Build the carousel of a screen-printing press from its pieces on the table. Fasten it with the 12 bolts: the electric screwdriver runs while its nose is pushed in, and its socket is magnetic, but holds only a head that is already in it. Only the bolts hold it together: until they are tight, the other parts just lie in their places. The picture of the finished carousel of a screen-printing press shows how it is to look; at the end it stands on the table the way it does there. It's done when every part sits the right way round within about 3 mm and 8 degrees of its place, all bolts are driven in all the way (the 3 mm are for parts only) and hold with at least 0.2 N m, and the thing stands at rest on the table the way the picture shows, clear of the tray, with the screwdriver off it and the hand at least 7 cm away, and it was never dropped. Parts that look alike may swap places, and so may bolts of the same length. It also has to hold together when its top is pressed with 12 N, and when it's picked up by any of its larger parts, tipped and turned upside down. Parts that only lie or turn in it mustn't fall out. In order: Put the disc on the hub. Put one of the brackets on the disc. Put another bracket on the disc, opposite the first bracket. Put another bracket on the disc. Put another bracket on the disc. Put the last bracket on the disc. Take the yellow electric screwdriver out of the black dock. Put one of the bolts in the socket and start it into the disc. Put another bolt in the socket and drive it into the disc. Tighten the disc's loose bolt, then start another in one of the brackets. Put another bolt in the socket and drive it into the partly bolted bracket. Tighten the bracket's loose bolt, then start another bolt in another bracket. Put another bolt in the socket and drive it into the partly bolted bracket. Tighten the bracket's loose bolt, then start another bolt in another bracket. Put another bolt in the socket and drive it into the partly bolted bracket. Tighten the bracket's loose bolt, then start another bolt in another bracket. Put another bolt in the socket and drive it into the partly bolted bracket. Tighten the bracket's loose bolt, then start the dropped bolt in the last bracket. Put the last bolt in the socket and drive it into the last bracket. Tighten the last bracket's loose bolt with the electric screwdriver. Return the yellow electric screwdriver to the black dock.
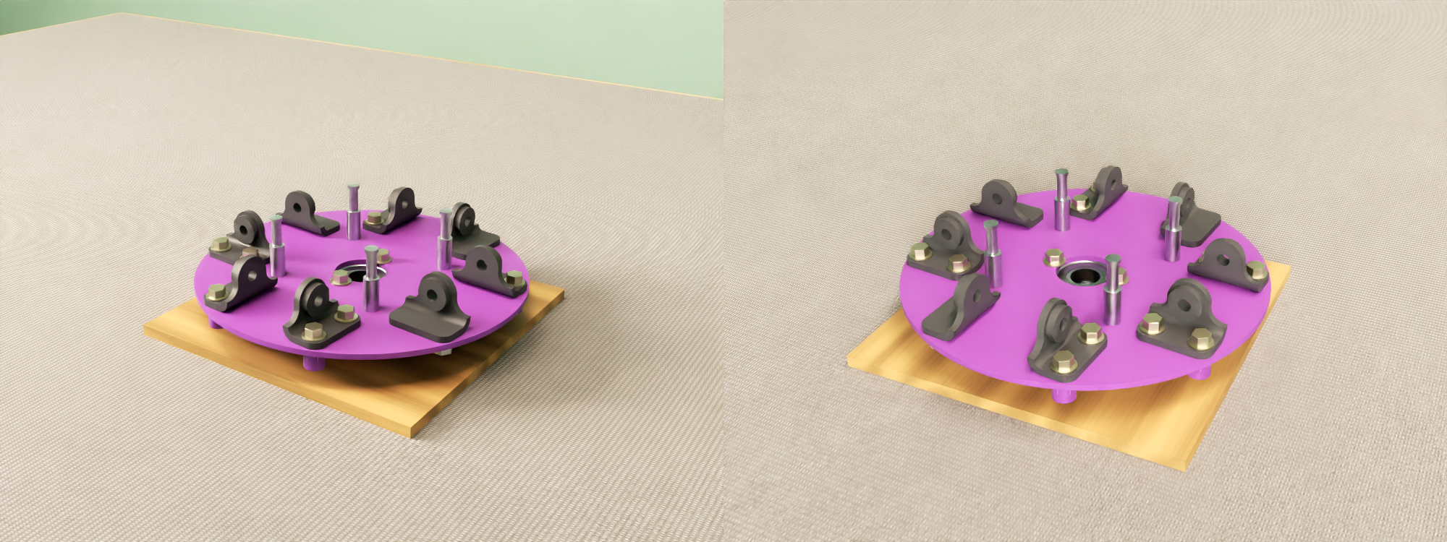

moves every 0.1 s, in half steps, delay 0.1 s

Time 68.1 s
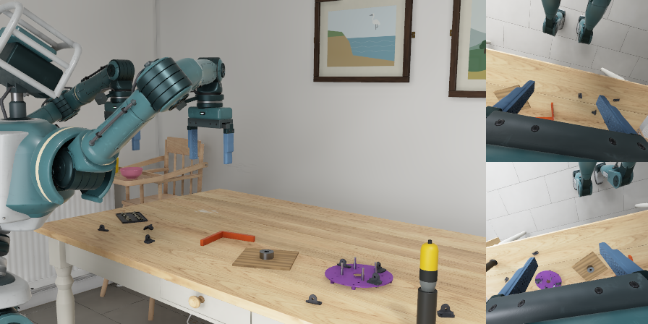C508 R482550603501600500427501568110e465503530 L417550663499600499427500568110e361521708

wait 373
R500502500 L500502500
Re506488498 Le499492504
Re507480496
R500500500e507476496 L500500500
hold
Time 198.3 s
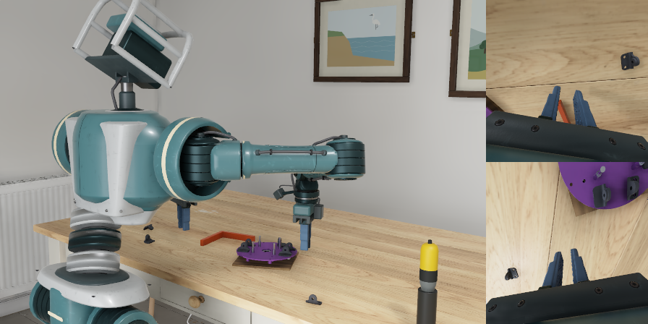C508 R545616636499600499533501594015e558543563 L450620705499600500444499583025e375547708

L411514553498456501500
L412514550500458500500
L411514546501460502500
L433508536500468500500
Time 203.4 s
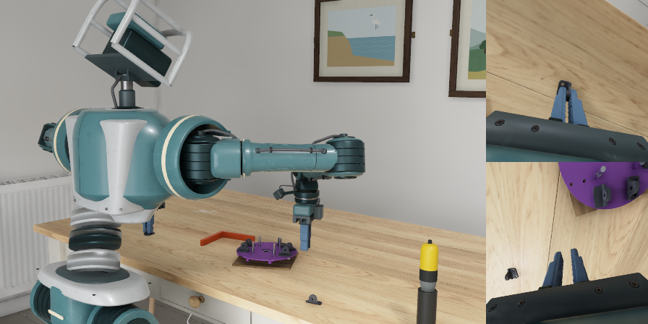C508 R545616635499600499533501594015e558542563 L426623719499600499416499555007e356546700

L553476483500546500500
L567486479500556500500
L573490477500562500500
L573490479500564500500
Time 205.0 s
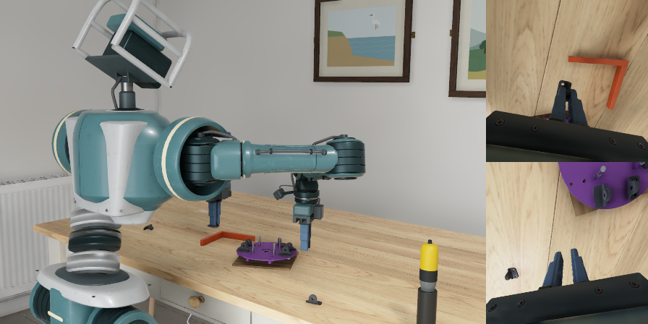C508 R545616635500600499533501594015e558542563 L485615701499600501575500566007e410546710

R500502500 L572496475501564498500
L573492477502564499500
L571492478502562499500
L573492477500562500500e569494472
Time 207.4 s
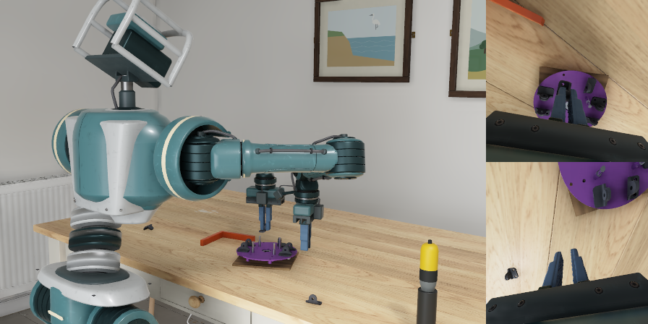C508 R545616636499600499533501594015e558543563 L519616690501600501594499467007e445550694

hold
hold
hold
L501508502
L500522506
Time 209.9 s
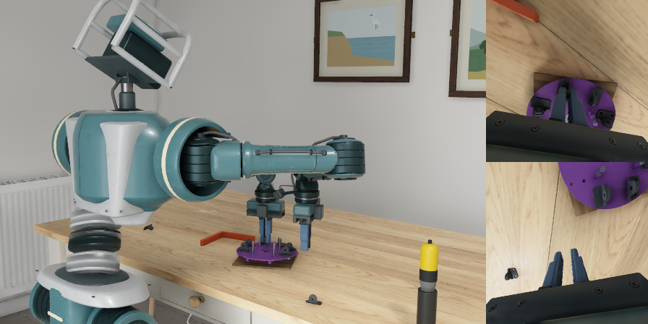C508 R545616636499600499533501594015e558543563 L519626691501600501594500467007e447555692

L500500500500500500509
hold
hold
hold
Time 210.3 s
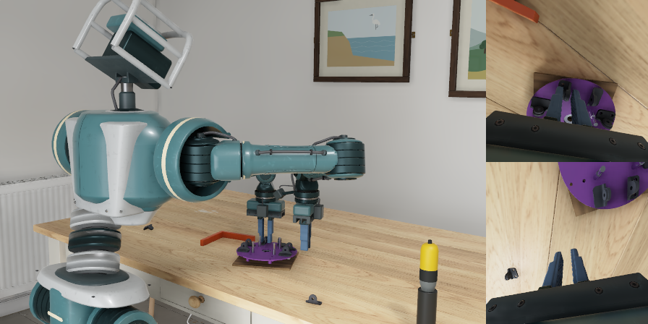C508 R545616636499600499533501594015e558543563 L519626691501600501594500467016e447555692

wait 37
R500500500500502500500 L500496500
R500500500500508500500 L500488500
R500500500500520500500 L500478500
R500500500499530498500 L502472499
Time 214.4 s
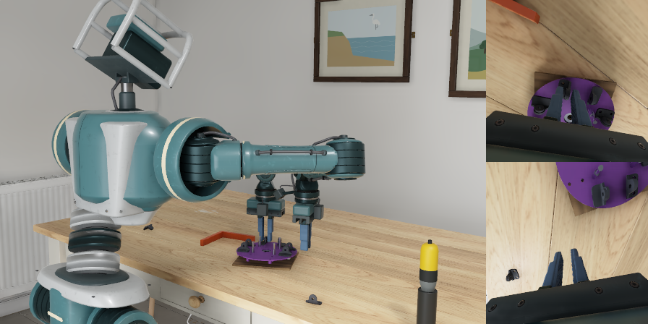C508 R545616636500600499543501591015e558543563 L519623691501600501594500467016e446554692

R500500500499540498500 L502466499
R500500500500548500500 L499462498
R500500500500554500500 L498464501
R502500499500554500500 L499468502
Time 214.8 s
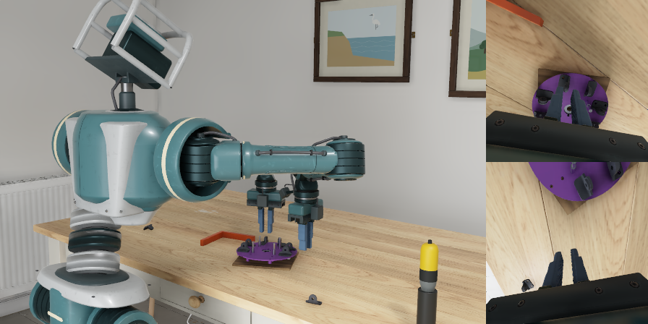C508 R545616636500600499572501570015e558544563 L519616691501600501594500467016e446550694

R500500500500548500500 L501480502
R500500500500544500500
R500500500500532500500
R500500500500522500500
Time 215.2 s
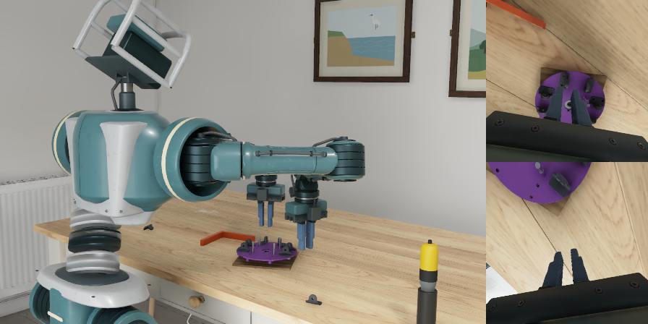C508 R545616636499600499587501548015e558544563 L519614691501600501594500467016e446549694

R502500499500512500500
hold
hold
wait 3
B498503500
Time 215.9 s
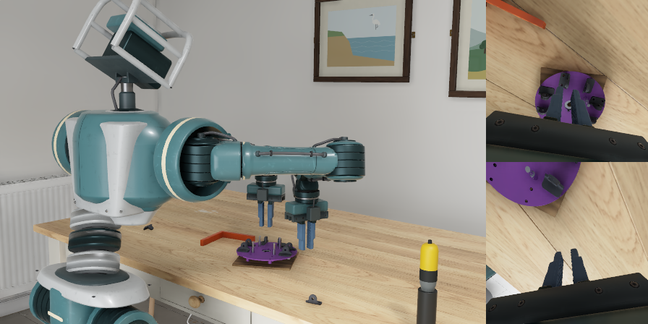C508 R545616636499600499590501544015e558544563 L519614691501600501594500467016e446549694

B495510500
R498498501 L498498501 B491518500
B487525501
B484529501
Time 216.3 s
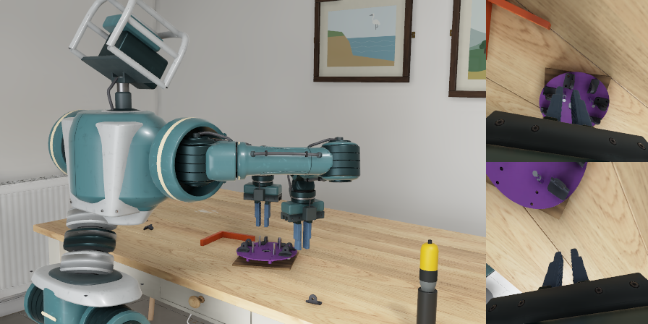C508 R538616638499600499590501544015e551544565 L512614693500600501594500467016e438549696

B483531501
B484530500
B486525500
B490519500
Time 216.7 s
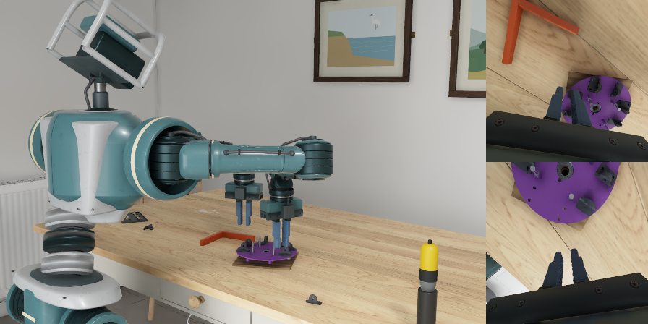C508 R524615642500600499590501544015e537544569 L498614697501600501594500467016e424549700

B494511500
hold
hold
hold
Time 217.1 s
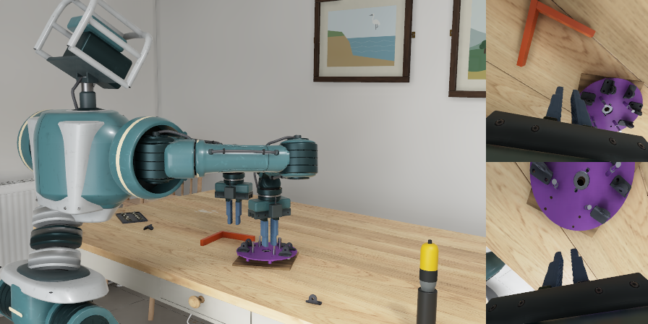C508 R521615642500600499590501544015e534544570 L495614698501600501594500467016e421549700

hold
hold
hold
hold
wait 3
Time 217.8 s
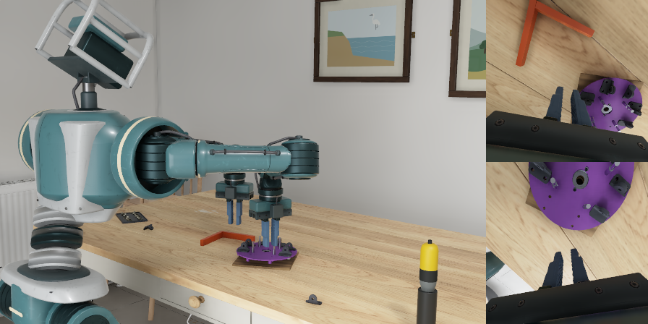C508 R521615642499600499590501544015e534544570 L495614697501600501594500467016e421549700

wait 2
R503500495500498500509
R509502481500494500500
R518506460500488500500
R525510435500480500500
R530514416500474500500
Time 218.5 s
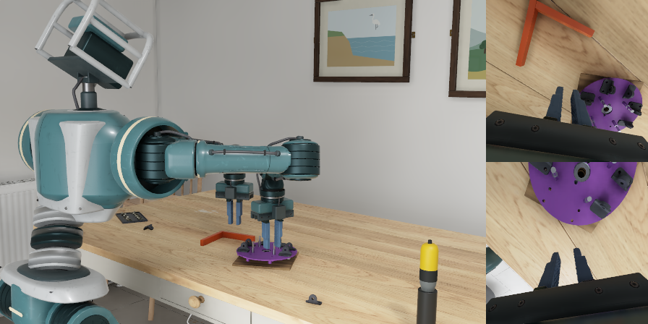C508 R524617634500600499586501552024e534544561 L495614697501600501594500467016e421549700

R533514405500472500500
R537514404500472500500
R542516407500470500500
R544518406500470500500
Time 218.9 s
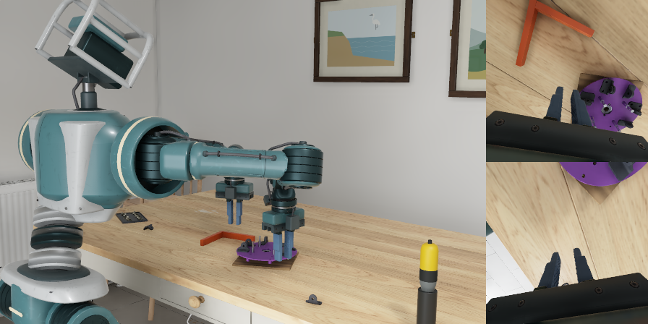C508 R532620614500600500573500569024e531545541 L495614697501600501594500467016e421549700

R541516405498470501500
R536514408498470501500
R537514410500472500500
R533514420500476500500
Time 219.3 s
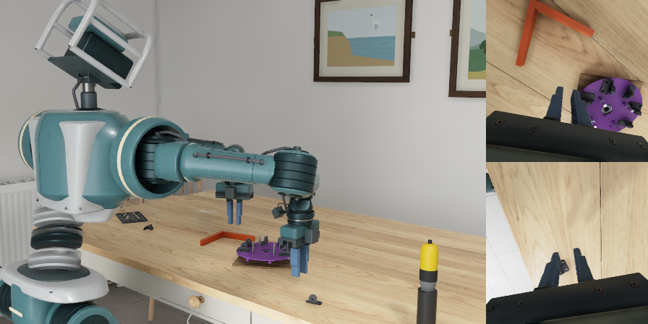C508 R540623597500600500558501581024e524545524 L495614697501600501594500467016e421549700

R523510443500484500500
R513506467500490500500
R506502486
hold
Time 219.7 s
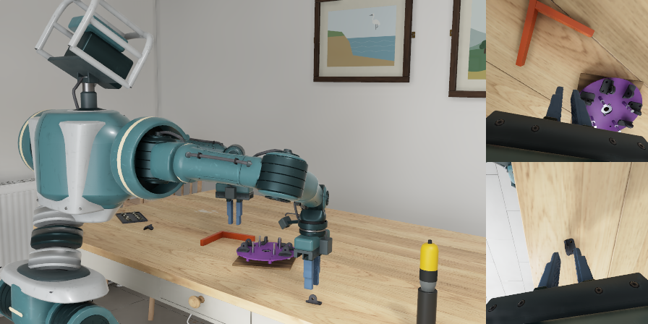C508 R544624586500600500549500587024e521545518 L495614697501600501594500467016e421549700

hold
hold
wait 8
R500504500
R502514501
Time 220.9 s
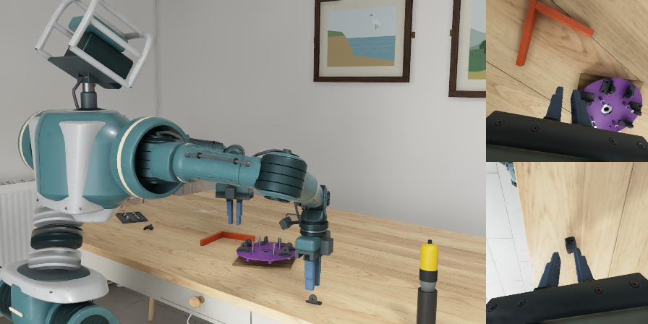C508 R544625586500600500549500587024e521545518 L495614697501600501594500467016e421549700

R505526505
R504532505
R501530502
R501528502
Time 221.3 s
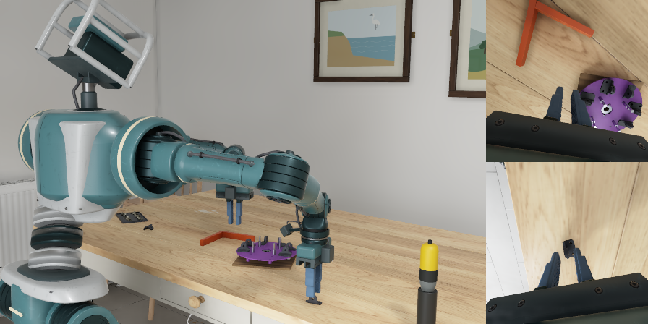C508 R545631587500600500549501587024e522546521 L495614697501600501594500467016e421549700

R501522502
R501514502
hold
hold
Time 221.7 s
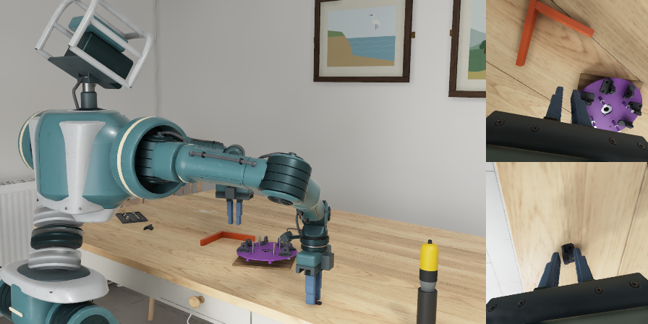C508 R545634587500600500549500587024e523547522 L495614697501600501594500467016e421549700

R500498500500500500476
hold
hold
hold
hold
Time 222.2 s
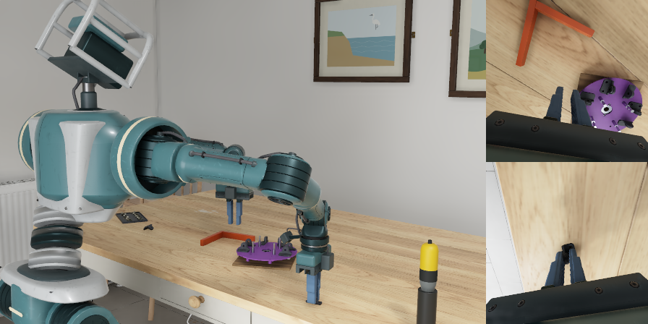C508 R545634587500600500549500587007e523547522 L495614697501600501594500467016e421549700

hold
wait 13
R500496500 L498500501500498500539
R498482499 L493502506500490500500
R498466499 L487502512500480500500
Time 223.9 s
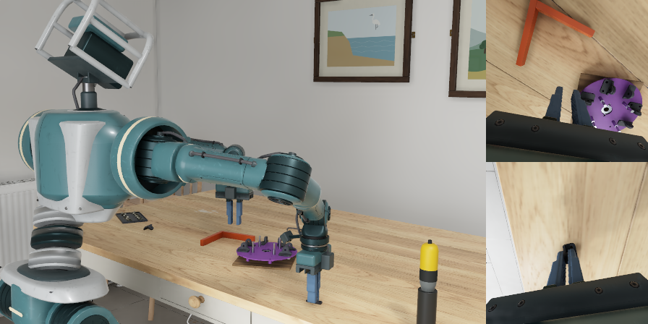C508 R545632587500600500549500587006e523547521 L495614698501600501595500470026e421549701

R497454503500502500500 L478504519500466500500
R496450516500508500500 L473504522500452500500
R489460543500522500500e515490525 L466504526500442500500
R478472569500538500500 L460502528500436500500
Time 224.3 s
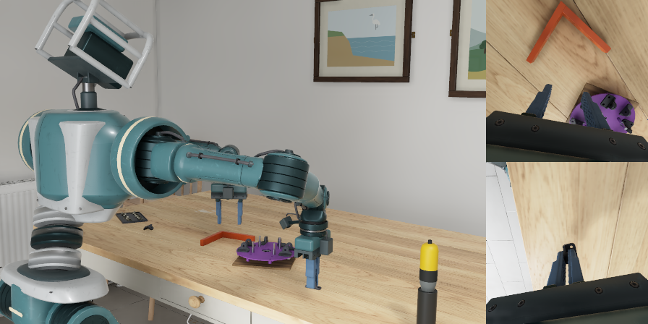C508 R544623591500600500556500583006e523545522 L489614702500600502600500502055e415549705

R469480588500550500500 L461504530498434501500
R464484593500554500500e535498577 L463508529498436501500
R462484598501558502500 L463506529500436500500
R461486596501558502500 L463506529500436500500
